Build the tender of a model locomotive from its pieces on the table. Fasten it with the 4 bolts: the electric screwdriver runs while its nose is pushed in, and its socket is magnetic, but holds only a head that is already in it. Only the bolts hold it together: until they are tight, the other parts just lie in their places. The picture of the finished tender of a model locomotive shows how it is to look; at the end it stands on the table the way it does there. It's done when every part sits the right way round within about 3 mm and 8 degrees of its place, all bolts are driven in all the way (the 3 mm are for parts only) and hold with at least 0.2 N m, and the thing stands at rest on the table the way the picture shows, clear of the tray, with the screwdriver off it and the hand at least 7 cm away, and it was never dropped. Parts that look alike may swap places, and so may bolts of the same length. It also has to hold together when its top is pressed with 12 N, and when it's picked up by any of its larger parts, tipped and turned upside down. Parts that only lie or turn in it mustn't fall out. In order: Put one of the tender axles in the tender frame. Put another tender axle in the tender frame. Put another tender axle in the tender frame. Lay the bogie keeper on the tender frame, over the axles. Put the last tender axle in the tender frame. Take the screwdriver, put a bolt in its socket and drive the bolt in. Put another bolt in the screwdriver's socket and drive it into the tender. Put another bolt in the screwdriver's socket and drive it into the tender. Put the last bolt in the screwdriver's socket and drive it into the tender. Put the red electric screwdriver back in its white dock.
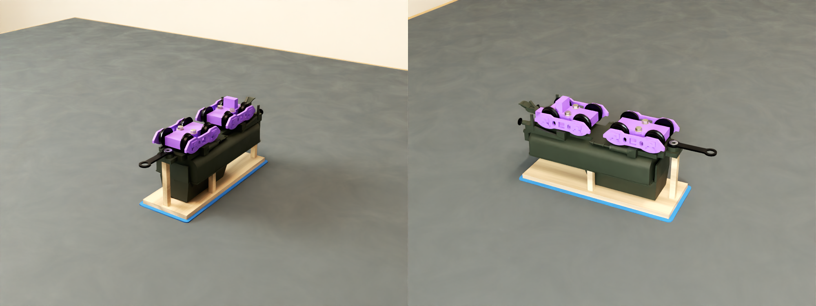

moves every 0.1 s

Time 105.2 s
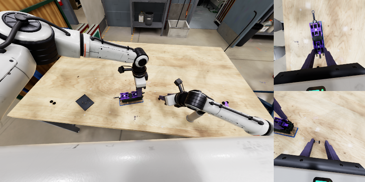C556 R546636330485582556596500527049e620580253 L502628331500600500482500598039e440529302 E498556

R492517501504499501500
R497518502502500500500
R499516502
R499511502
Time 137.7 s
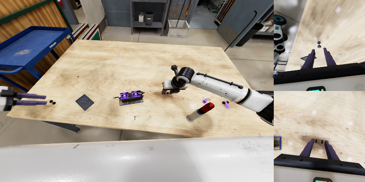C556 R554643342499596528600500504049e613569277 L353633318550579535444499583038e367548246 E498556

hold
R500500500
R500499500500501500481
hold
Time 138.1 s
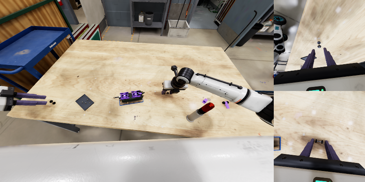C556 R554644342499596528600500503049e613570277 L353633318550579535444499583038e367548246 E498556

R500500500500500500500
hold
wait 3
R500500500500500500497
hold
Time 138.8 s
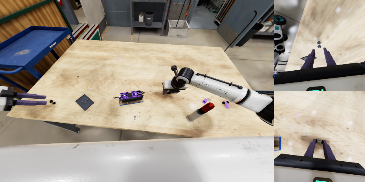C556 R554644342499596528600500503032e613570277 L353633318550579535444499583038e367548246 E498556

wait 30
R500499500
R500494500
R499487500499500500500
R496479499497501501500
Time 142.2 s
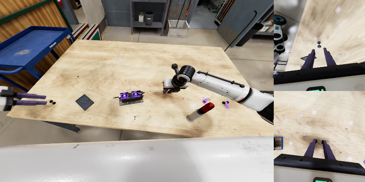C556 R554640342499596527600500503032e613569277 L353633318550579535444499583038e367548246 E498556

R493474498494503502500
R486475497490506503500
R481478495487508504500
R478480495486509505500
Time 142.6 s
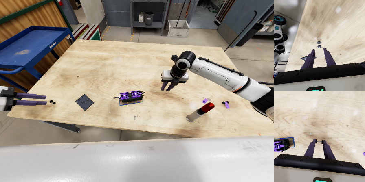C556 R547629340496599512600505493032e609566283 L353633318550579535444499583038e367548246 E498556

R478482495485509506500
R477482495485509506500
R477481495485509506500
R477480495485509505500
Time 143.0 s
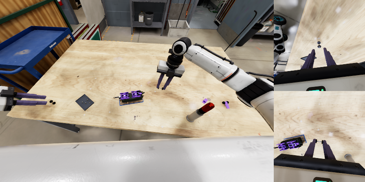C556 R538622338488599493597510479032e599565291 L353633318550579535444499583038e367548246 E498556

R476480496487510505500
R472481496491512503500
R469483497494514501500
R466484499498516499500
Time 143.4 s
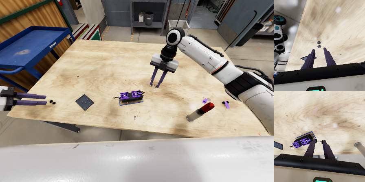C556 R526614336481596480591510461032e590563296 L353633318550579535444499583038e367548246 E498556

R464484500500518498500
R463485501501518498500
R464485502501518498500
R464484502501518498500
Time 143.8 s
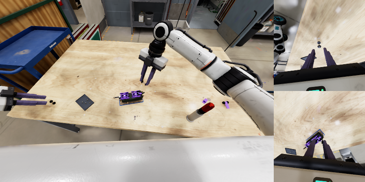C556 R510607336480597486578507438032e581562300 L353633318550579535444499583038e367548246 E498556

R464485501501518498500e475490509
R465485500501519497500 Le500503499
R468488499501519497500
R475497497501518497500
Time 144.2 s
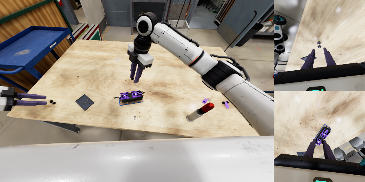C556 R494601336482598494555505417032e569558304 L353633318550579535444499583038e367549246 E498556

R485507495501517495500
R495519491500516493500
R502527489500516492500
R505530488501515491500
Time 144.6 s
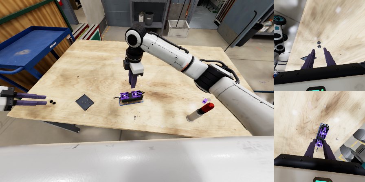C556 R492610332492600498533501406032e564561303 L353633318550579535444499583038e367548246 E498556

R506530488501514492500
R504529491500511494500
R502526494500507496500
R501518497500503498500
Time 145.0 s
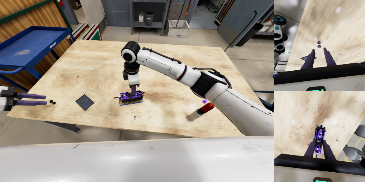C556 R494621329500600500519500402032e562567301 L353633318550579535444499583038e367549246 E498556

R501511498
R501505500
hold
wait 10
R500501500
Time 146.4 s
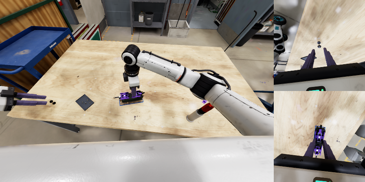C556 R494624328500600500519500402032e563568300 L353633318550579535444499583038e367549246 E498556

R499503500
R499505500
R499506501
R500507501
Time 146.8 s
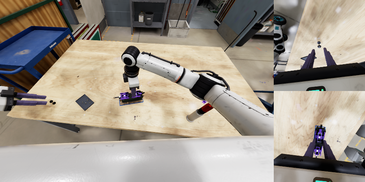C556 R494625328500600500519500402032e562569300 L353633318550579535444499583038e367549246 E498556

R500507501
R500506501
hold
R500503501
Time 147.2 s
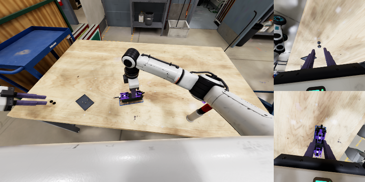C556 R493628329500600500519500402033e562570300 L353633318550579535444499583038e367549246 E498556

hold
hold
hold
hold
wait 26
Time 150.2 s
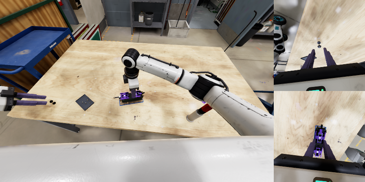C556 R493628329500600500519500402032e562570300 L353633318550579535444499583038e367549246 E498556

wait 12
R501501500500500500507 L500501500
L500504501
L500508502
L501514502
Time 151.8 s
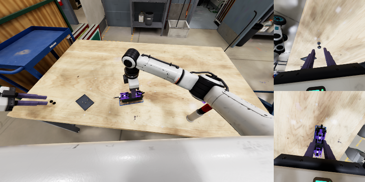C556 R493628329500600500519500402033e562570300 L353635319550579535444499583038e368550247 E498556

L502517502
L502516502e507516507
L501514501
L500511500
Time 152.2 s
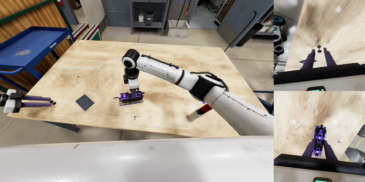C556 R494629329500600500519500402039e562570300 L354642319550579535444499583038e371557251 E498556

L500506502
hold
hold
L500500500500500500478
hold
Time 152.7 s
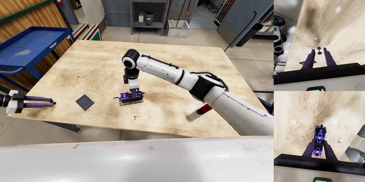C556 R494628329500600500519500402039e562570300 L354644320550579535444499583038e372558252 E498556

hold
hold
hold
hold
L500500500500500500497
L500500500500500500497
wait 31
R500498500 L500496500
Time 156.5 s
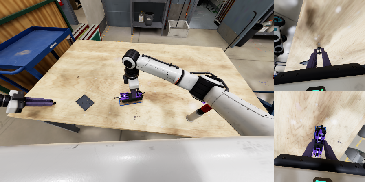C556 R494628329500600500519500402039e562570300 L354644320550579535444499583019e372558252 E498556

R500492500 L500490500e493494489
R500484500 L505483500500501499500
R499477500501499500510 L514477500500503498500
R500478500503496502500 L527477502500505495500
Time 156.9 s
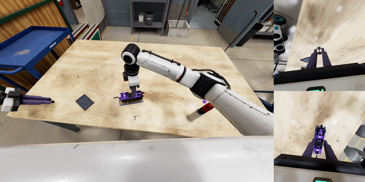C556 R494622329500600500520500402039e562567301 L356636320552578534445500584019e368553246 E498556

R500482498506493504500 L541483502500508493500
R501488498508490506500 L550487502500511492500
R500491498509489507500 L553488501501512491500
R499492498509488507500 L554487501501512491500
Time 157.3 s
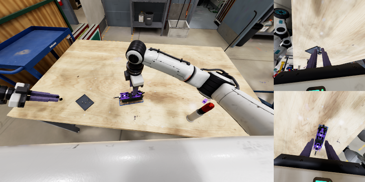C556 R494616328492599509530511405049e570567300 L373630321563573527456504590019e367551244 E498556

R498492498509488507500 L554487502500512491500
R499492497510488507500 L554487502500512490500e503502510
R500492497510488508500e526500493 L553488502501511490500
R499492497509488508500 L552488501501511491500
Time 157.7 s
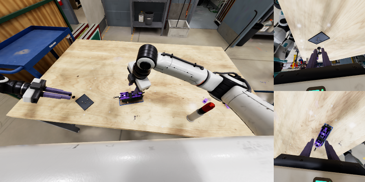C556 R493612327479595521545529415049e580568298 L397624322576563515474508596019e368550247 E498556

R499491497510488507500 L553489501500512491500
R499492496510488507500 L553490502500512491500
R499492496510488508500 L552489502500512491500
R499491496510488508500 L551488502501511491500
